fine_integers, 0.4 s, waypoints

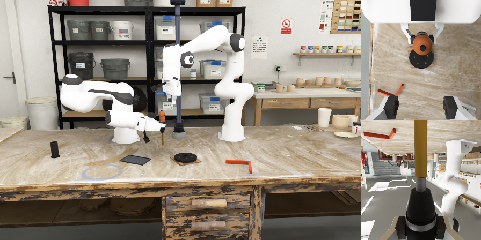R 472 -118 218, -27 94 -21, -96 -28 0, 32. L 459 -64 344, 1 0 -100, -96 -28 -1, 55. Camera 2013 -113 618, -97 6 -24, 6 100 0
47223,-11790,21838,-15913,11897,12823,3180,45885,-6443,34351,-25129,18842,-136,5480

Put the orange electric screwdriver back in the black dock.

46963,-18081,22151,-15695,12084,12704,2180,43982,-711,35070,-25136,18801,-108,5480
